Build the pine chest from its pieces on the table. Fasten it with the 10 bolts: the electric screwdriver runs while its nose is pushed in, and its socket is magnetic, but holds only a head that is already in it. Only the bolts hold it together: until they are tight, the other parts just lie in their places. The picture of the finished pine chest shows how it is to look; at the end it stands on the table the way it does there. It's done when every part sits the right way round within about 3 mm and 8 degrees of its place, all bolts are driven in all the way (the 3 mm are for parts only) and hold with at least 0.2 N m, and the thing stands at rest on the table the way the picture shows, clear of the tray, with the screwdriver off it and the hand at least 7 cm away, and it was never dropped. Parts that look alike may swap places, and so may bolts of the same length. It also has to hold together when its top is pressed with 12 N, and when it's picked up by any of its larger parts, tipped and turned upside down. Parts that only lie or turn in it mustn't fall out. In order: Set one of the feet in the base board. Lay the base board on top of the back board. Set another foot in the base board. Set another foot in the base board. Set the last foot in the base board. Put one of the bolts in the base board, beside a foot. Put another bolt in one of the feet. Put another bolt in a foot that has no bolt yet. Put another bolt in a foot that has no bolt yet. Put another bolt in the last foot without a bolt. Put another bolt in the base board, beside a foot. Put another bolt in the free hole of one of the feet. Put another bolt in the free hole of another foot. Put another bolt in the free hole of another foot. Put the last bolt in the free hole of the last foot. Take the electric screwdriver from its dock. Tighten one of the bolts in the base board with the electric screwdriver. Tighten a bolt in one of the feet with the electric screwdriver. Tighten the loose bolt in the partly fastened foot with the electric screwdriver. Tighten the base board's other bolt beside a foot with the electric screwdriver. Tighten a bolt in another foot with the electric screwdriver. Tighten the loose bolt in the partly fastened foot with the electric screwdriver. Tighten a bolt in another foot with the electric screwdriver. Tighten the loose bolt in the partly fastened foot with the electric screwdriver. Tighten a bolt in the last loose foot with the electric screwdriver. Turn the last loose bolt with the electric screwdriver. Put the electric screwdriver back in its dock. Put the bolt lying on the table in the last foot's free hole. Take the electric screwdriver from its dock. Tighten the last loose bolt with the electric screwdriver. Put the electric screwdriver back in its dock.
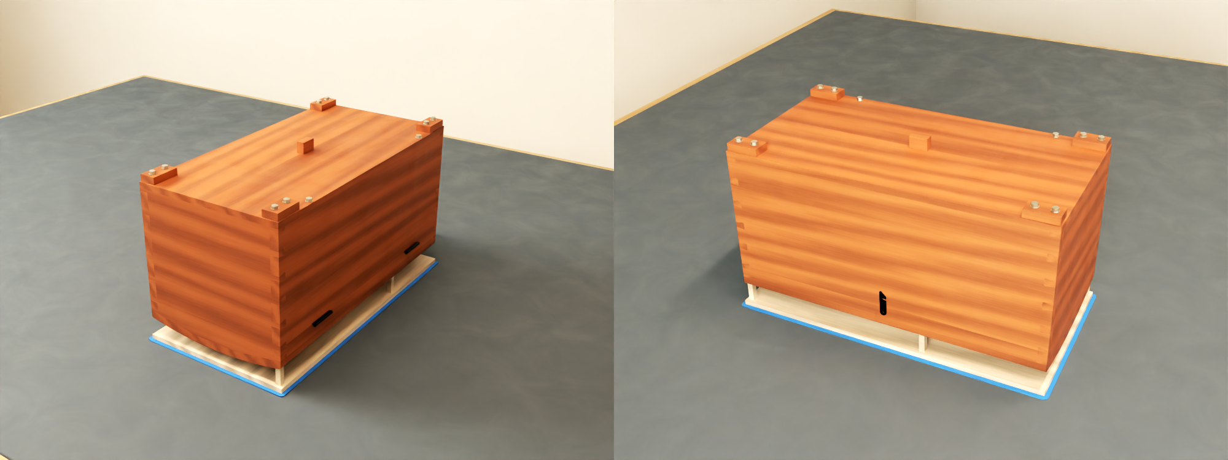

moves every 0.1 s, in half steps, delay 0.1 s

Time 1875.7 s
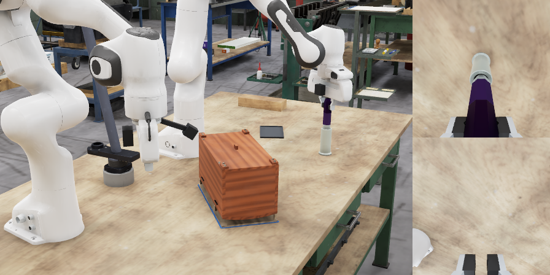C519 R469619549500600499515499401011e382527622 L609648767499600500550500413028e512531772

L500502500
hold
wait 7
L500500500499500501522
hold
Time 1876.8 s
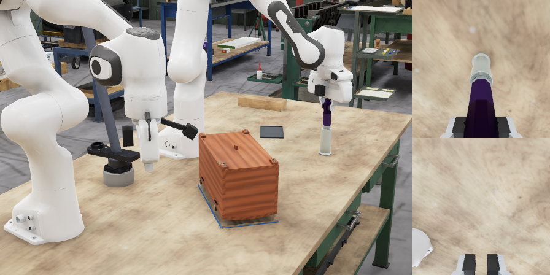C519 R469619549500600499515499401011e382527622 L609648768499600500550500413028e512531772

hold
hold
hold
L500496500
L500490500
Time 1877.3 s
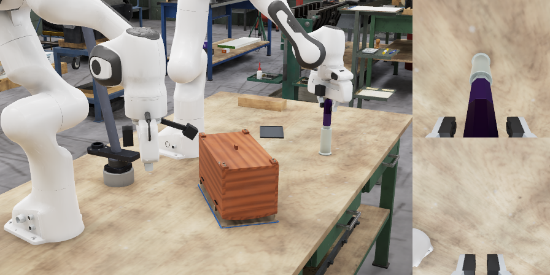C519 R469619549500600499515499401011e382527622 L609648767499600499550500413050e512531772

L500478500501500499500
L499468501
L500454500
L500446500
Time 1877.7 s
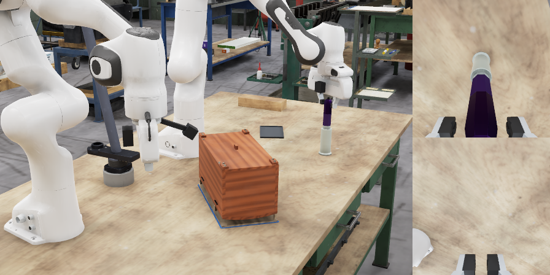C519 R469619549500600499515499401011e382527622 L609643768500600500550500413050e508530773

L501444499
L501450499
L500462500
L500476500500500500500
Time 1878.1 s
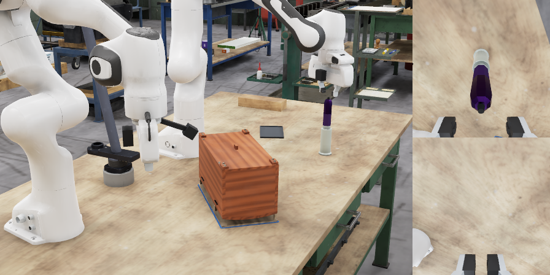C519 R469619549500600499515499401011e382527622 L609632767500600500550500413050e502528774

L500488500
hold
hold
hold
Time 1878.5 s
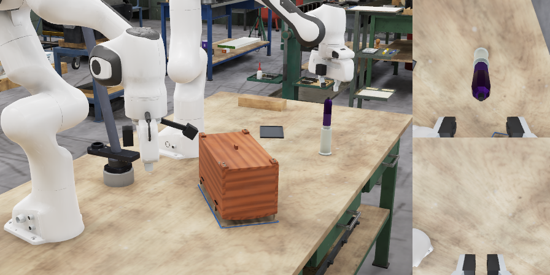C519 R469619549500600499515499401011e382527622 L609630767500600500550500413050e502528774

hold
hold
hold
hold
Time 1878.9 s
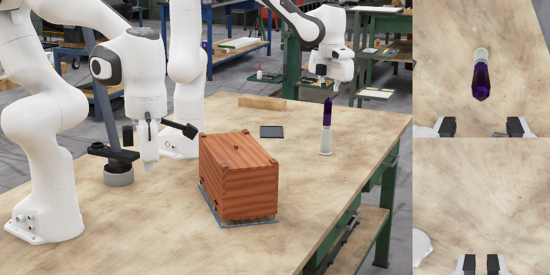C519 R469619549500600499515499401011e382527622 L609630767500600500550500413050e502528774

hold
hold
hold
hold
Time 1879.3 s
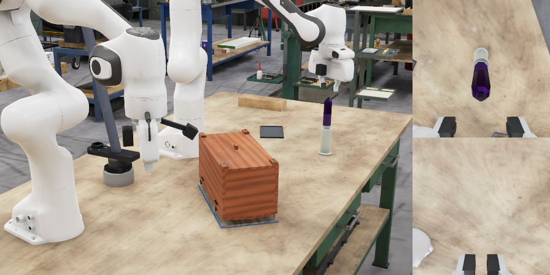C519 R469619549500600499515499401011e382527622 L609630767500600500550500413050e502528774

done
